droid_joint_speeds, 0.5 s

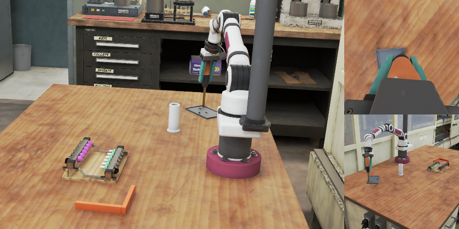R joints 84 60 47 -12 69 -44, 89 -606 130, 13 -24 -96, -88 -47 0, 32. Camera 150 1472 652, 3 -95 -31, -100 -5 5

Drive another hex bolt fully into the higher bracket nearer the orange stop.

[0.00, 0.03, -0.06, 0.00, 0.04, -0.04, 1.00]
